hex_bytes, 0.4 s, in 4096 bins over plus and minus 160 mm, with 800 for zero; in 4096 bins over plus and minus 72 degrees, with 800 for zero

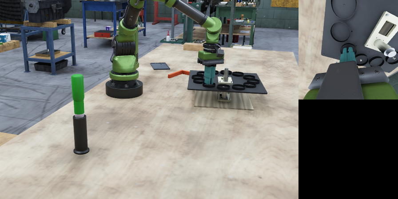R 249 397 1370, -1 100 0, 93 1 38, 5. Camera 504, 0 33 94, 100 -1 0

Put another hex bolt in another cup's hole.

7E380D7FB800800800FFA
